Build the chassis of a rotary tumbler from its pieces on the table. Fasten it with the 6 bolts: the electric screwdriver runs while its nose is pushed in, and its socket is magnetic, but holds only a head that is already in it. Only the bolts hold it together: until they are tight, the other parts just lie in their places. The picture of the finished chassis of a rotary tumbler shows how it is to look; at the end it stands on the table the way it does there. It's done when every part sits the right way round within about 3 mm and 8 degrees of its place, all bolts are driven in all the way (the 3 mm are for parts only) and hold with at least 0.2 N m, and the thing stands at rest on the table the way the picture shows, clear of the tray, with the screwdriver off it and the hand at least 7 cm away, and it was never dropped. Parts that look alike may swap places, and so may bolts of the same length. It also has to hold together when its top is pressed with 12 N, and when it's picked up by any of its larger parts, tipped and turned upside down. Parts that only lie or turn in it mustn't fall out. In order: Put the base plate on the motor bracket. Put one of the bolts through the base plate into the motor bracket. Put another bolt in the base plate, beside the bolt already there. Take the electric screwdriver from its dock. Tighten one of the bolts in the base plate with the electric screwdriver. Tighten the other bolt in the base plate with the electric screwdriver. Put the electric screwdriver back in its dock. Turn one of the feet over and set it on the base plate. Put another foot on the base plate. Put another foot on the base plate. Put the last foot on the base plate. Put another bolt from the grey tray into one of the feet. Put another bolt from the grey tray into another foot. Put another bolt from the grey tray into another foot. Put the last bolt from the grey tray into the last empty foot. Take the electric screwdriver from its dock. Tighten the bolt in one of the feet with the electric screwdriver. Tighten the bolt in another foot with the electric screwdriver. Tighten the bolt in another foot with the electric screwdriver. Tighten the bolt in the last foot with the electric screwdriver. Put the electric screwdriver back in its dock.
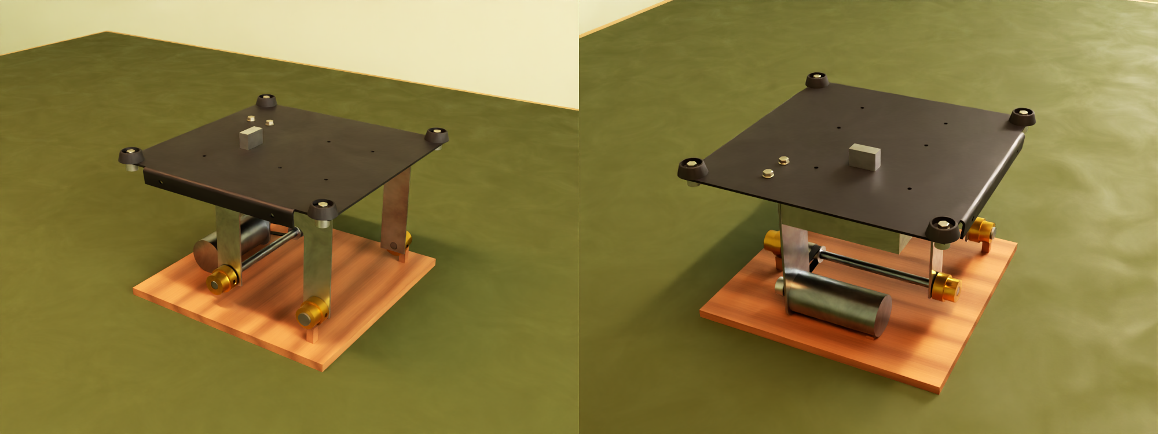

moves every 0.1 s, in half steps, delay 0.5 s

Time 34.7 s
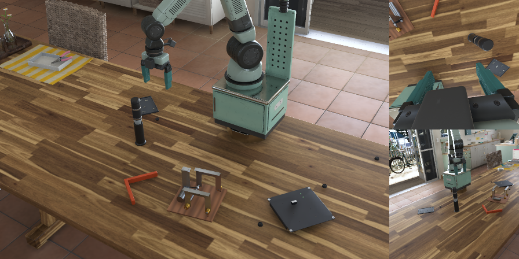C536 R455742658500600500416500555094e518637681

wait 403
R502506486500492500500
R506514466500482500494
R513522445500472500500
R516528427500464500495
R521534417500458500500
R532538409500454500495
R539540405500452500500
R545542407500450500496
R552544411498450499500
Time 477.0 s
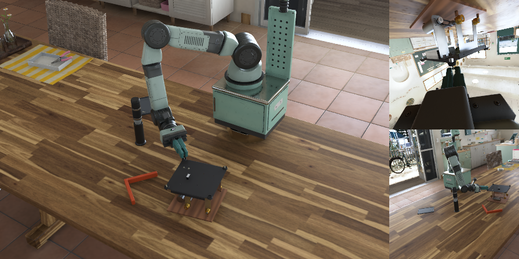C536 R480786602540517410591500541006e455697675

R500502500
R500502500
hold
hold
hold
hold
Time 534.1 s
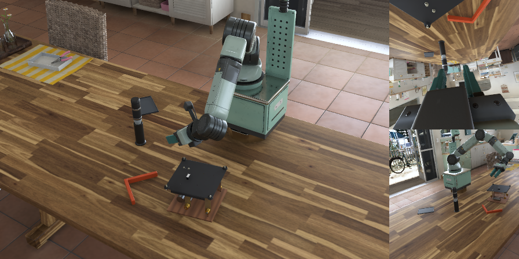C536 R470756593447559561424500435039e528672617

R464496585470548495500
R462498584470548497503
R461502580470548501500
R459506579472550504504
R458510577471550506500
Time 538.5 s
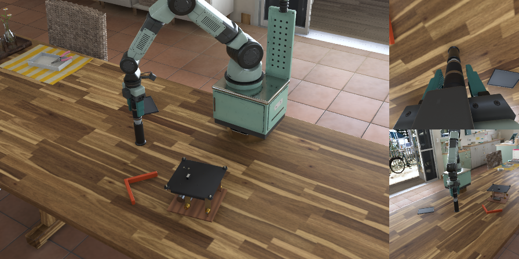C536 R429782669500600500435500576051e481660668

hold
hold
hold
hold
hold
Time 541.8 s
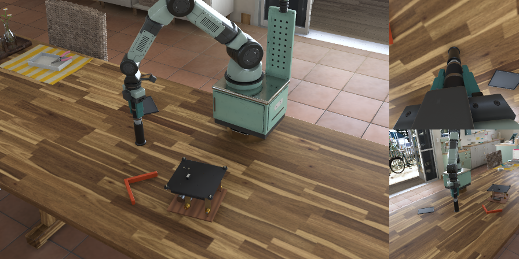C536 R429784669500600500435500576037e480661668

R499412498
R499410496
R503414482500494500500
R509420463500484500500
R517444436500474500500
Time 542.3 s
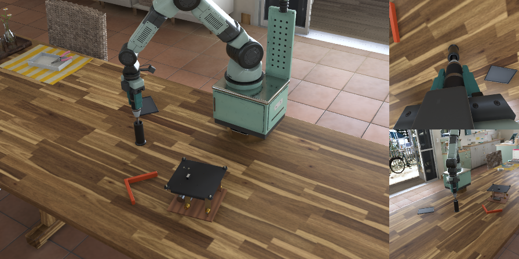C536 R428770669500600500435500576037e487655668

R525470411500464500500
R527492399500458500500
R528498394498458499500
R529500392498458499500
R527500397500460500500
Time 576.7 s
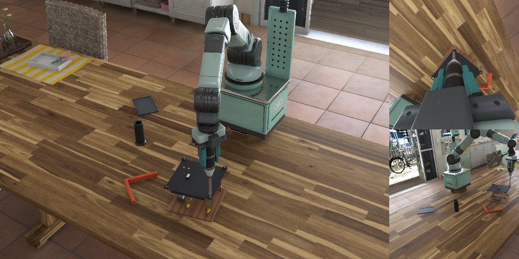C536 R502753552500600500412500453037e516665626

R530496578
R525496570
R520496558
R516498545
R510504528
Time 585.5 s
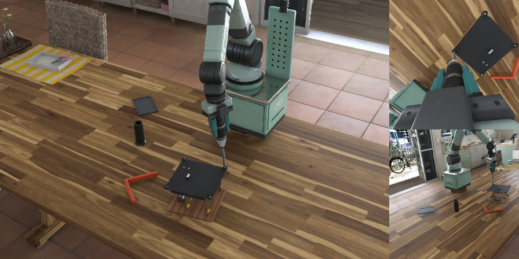C536 R512754591510599495412506452037e521643654

hold
R499500498
R499502498
R501504498
R501506498
R500506500
R500508500
R500510500
R500510500
R500508500
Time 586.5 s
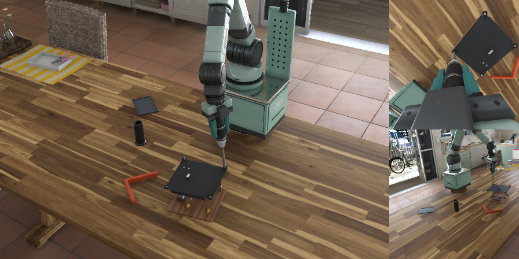C536 R512755590510599495412506452037e521644654

hold
hold
hold
R498504499
R501502498501500504500
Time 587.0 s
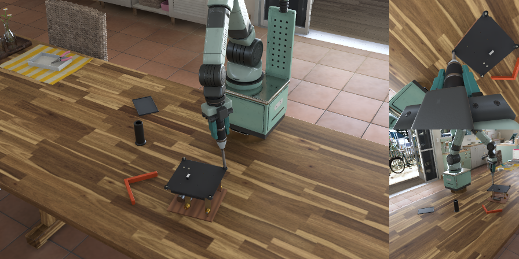C536 R512756590510599495412507452037e520644653

R505502497502500507500
R509502497503500511500
R512502495503500511500
R512502495503502511500
R509504497503502509500
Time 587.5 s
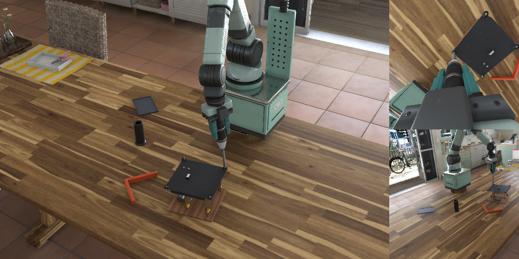C536 R512756590511599495412507452037e520644653

R507504498502500507500
hold
hold
hold
hold
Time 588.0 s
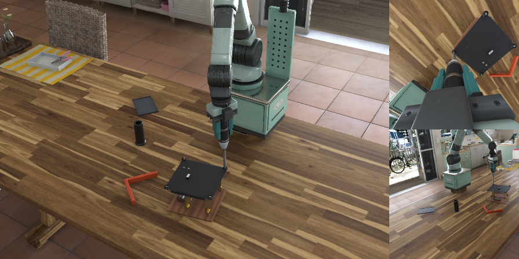C536 R515756589503600499412502453037e524644651

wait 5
R500504500
R500508500
R500510500
hold
R500508500
hold
R499508502
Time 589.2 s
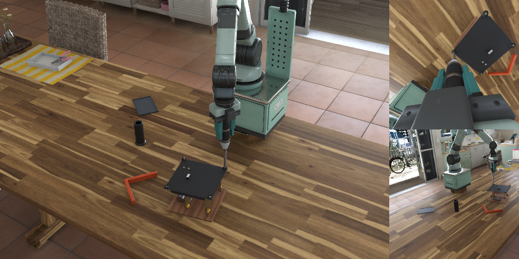C536 R516756589500600500412500453037e525644650

hold
hold
R500508500
hold
hold
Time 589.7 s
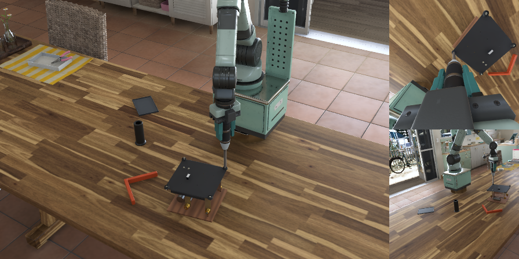C536 R516756589500600500412500453037e525645650

R499508502
hold
hold
R500508500
R500510500
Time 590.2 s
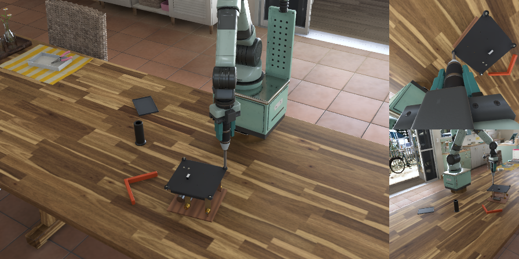C536 R516757589500600500412500453037e525645650

hold
R499508502
hold
hold
hold
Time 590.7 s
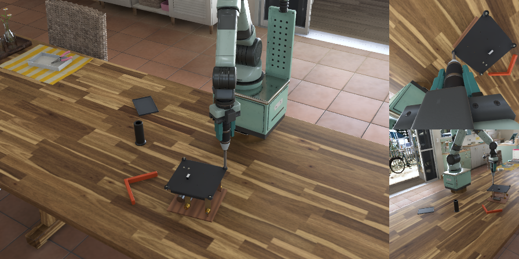C536 R516757589500600500412500453037e525645650

R500510500
hold
R499508502
hold
hold
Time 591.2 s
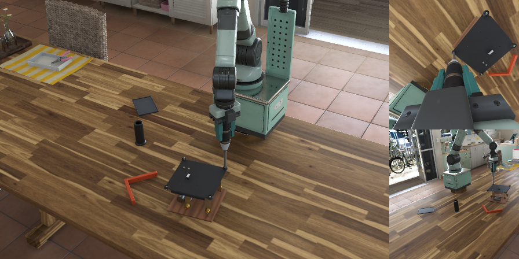C536 R516757589500600500412500453037e525645650

R500508500
hold
hold
R499510502
hold
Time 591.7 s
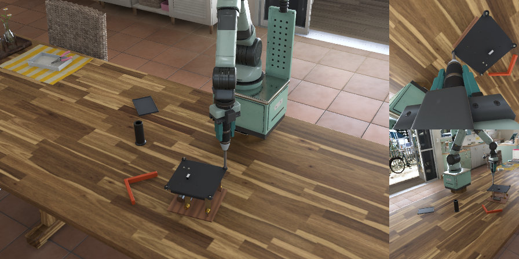C536 R516757589500600500412500453037e525645650

R499508502
hold
hold
hold
R500510500
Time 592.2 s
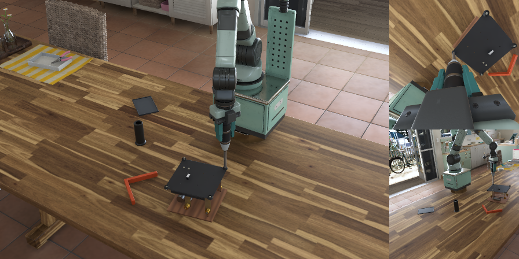C536 R516757589500600500412500453037e525645649

hold
R499508502
hold
hold
hold
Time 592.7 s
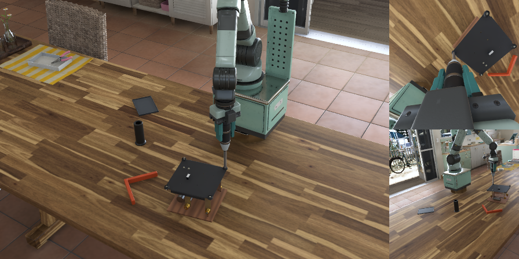C536 R516757589500600500412500452037e525645649

R500510500
hold
hold
hold
hold
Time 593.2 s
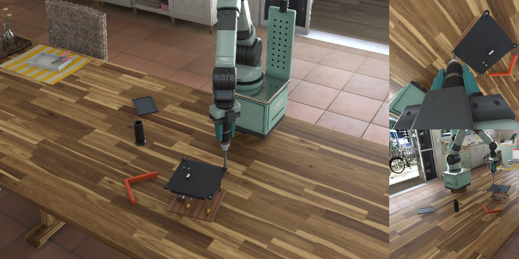C536 R516757589500600500412500453037e525645649

Re488504498
hold
hold
R499502502
R498494501
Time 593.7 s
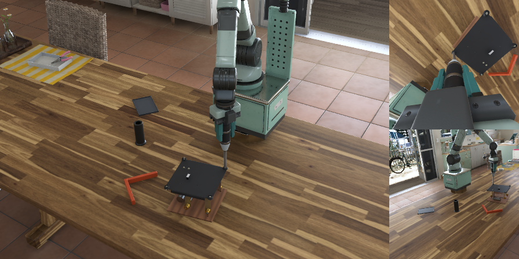C536 R516757589500600500412500453037e525645649

R496482501
R489472501
R467464505
R443470510
R419478517
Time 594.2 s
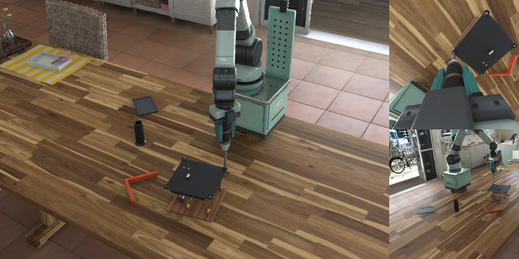C536 R516757589500600500412500453037e524645650

R404486525
R403492531
R410496535
R427496532
R442498526
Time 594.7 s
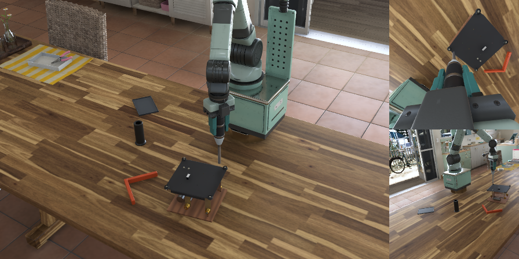C536 R509751590500600499412500453037e523643654

R459504517
R478510510
R489508507
hold
hold
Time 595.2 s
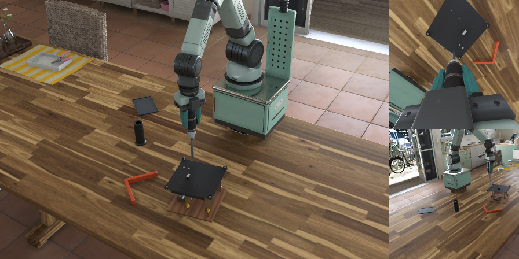C536 R485749598500600500412500453037e515643658

hold
hold
hold
hold
hold
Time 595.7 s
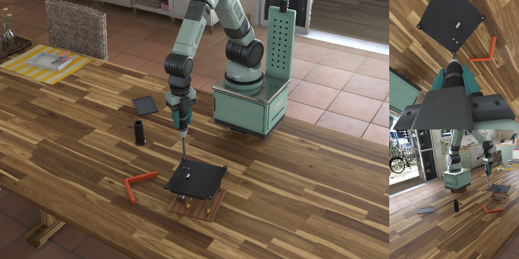C536 R479751601500600500412500453037e512644658

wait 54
R493500502
R479504506
R474512509
R479520508
R488524507
R497518503
R502510501
R502502499
R502498501
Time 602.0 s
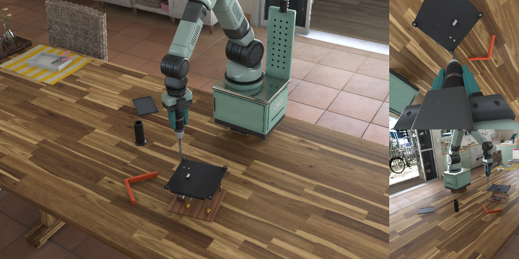C536 R475753602500600500412500453037e510645658

R502498501
R502498499
R502498499
hold
hold
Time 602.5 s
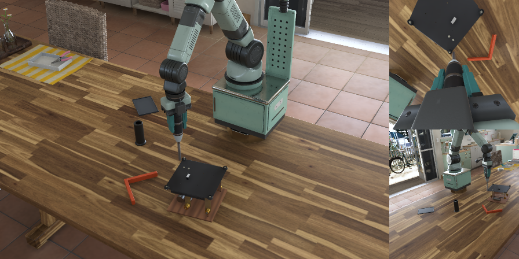C536 R475757603500600500412500453037e508647657

hold
hold
hold
hold
hold
hold
R502498501
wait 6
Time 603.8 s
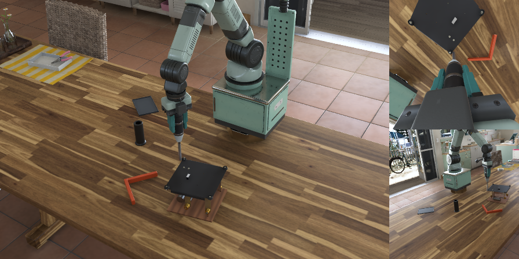C536 R475757603500600500412500453037e509646657

hold
hold
hold
hold
R502498501
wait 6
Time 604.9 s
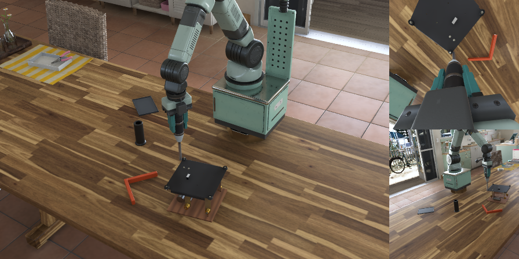C536 R475757603500600500412500453037e509646657

hold
hold
hold
hold
R502498501
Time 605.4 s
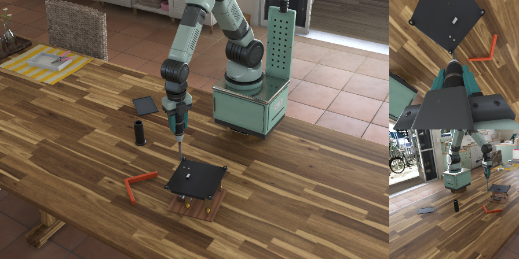C536 R475757603500600500412500453037e509646657

hold
hold
hold
hold
hold
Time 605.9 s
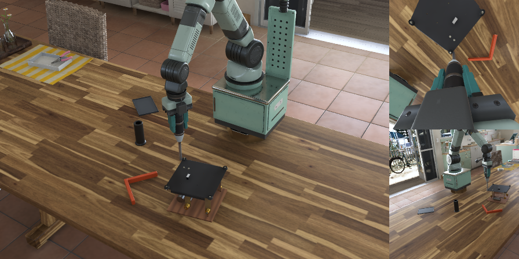C536 R475757603500600500412500453037e509646657

hold
hold
hold
hold
hold
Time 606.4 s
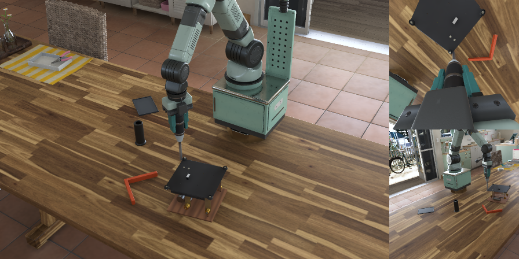C536 R476757603500600500412500453037e509646657

R500492500
R498484499
R501476498
R509470499
R516474495
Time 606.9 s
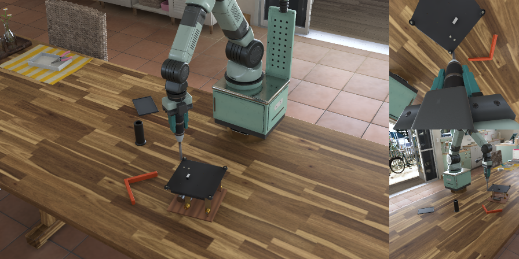C536 R476757603500600500412500453037e509646657

R520486489
R517494493
hold
hold
hold
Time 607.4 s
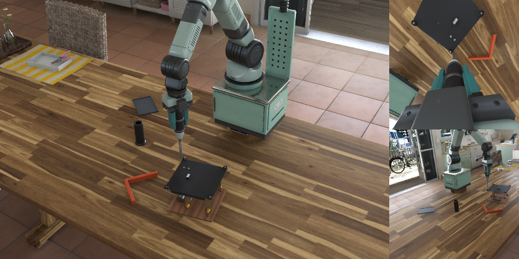C536 R476753603500600500412500453037e511645658

hold
hold
hold
hold
hold
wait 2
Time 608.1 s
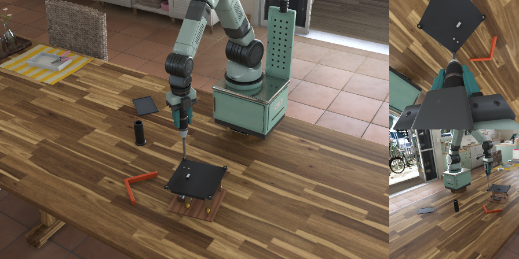C536 R480751601500600500412500453037e513644659

hold
hold
hold
hold
hold
hold
hold
R501498498
hold
R500498500
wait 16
R509500505496500505500
R517502512494500513500
R523504515495500517500
R524506516494500519500
R524508516492500519500
R521508515493500517500
R514508509496500511500
R507508504
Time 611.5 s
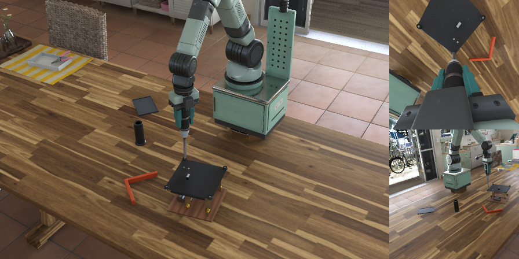C536 R481751602495600497412495453037e515643660

hold
R500500500
hold
hold
hold
